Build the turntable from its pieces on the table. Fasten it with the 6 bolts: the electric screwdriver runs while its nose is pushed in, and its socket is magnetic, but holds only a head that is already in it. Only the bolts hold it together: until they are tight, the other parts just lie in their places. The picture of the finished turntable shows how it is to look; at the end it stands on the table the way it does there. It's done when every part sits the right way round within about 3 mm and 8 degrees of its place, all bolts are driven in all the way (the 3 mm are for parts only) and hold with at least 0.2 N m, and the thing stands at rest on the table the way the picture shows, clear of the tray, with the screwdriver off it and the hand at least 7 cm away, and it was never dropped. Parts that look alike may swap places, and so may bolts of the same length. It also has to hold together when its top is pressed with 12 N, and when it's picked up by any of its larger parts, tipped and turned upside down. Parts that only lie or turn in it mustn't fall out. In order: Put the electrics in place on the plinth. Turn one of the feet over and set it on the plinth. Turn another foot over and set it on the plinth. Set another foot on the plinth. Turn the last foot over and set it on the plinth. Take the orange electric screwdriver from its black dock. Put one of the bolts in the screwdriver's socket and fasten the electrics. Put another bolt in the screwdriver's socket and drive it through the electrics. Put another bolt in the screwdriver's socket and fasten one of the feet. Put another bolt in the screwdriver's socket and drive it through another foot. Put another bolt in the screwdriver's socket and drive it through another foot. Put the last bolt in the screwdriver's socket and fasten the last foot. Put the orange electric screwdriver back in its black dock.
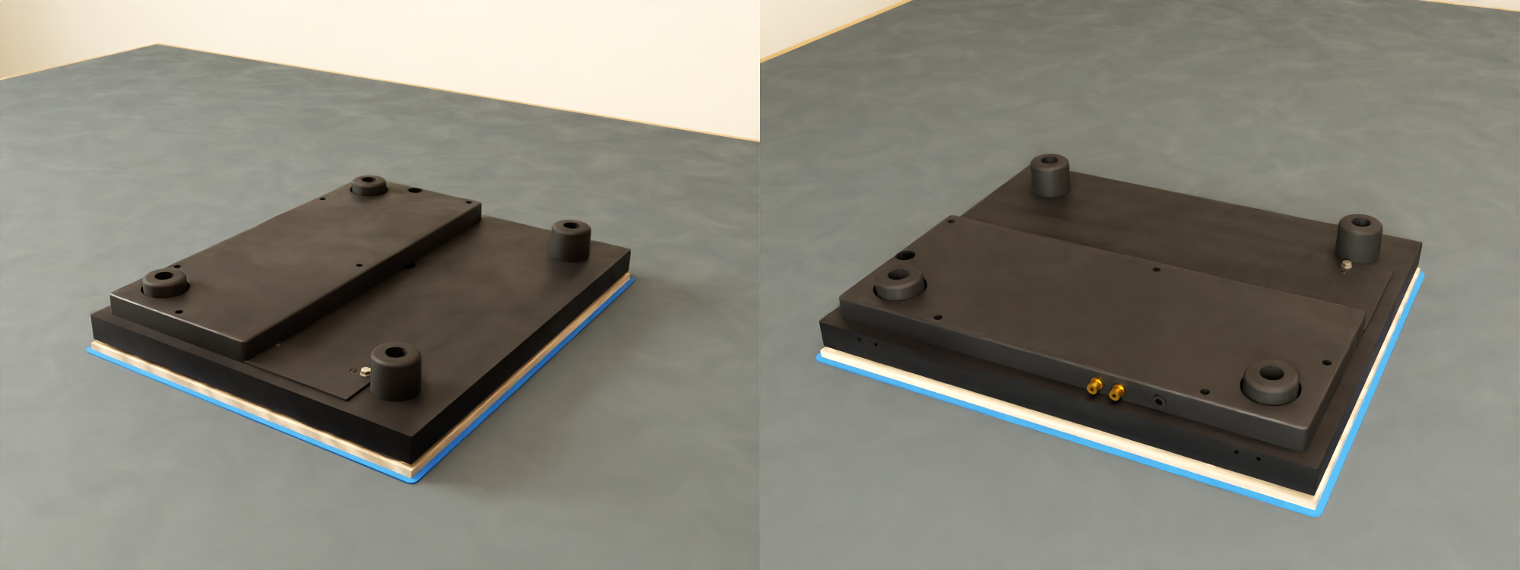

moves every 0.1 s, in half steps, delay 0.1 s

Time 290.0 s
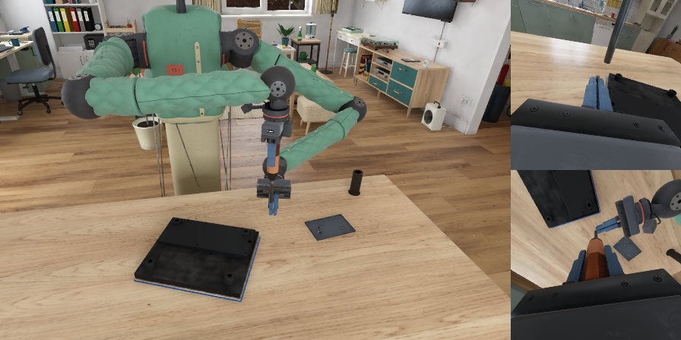C531 R513612449498600500525501597031e388570462 L515657449494520402400500506002e605624591

R505512502
R507514502
R505512502
R501506502
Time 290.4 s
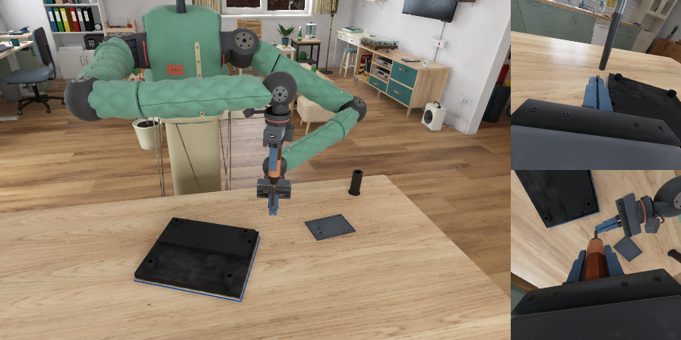C531 R515616449498600500525500597031e390572462 L515657448494520402400500506002e605624591

R496502501
R495500504 L496494501
R497500503
R497500503
